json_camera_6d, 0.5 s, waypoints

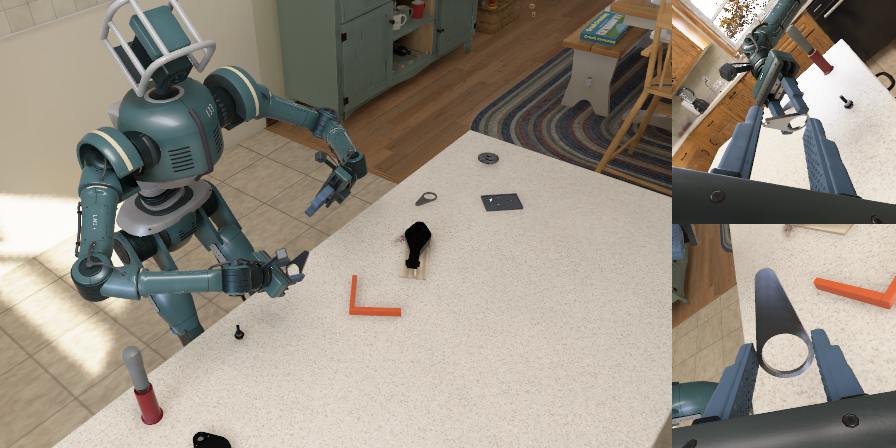R -107 112 1588, 52 -4 85, 66 66 -37, 45. L -58 -43 1670, -54 57 -62, -38 50 78, 34. Base. Camera 1199, -4 -79 -61
{"right": {"position": [-0.107, 0.112, 1.588], "rotation": [0.544, -0.754, -0.368, 0.656, 0.656, -0.373], "gripper": 0.045}, "left": {"position": [-0.058, -0.043, 1.670], "rotation": [-0.752, -0.657, 0.053, -0.379, 0.497, 0.780], "gripper": 0.034}, "base": [0.000, 0.000, 0.000]}

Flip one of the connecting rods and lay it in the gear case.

{"right": {"position": [-0.105, 0.053, 1.607], "rotation": [0.421, -0.622, -0.660, 0.689, 0.693, -0.213], "gripper": 0.035}, "left": {"position": [-0.071, -0.007, 1.673], "rotation": [-0.723, -0.683, 0.104, -0.368, 0.509, 0.778], "gripper": 0.018}, "base": [0.000, 0.000, 0.000]}
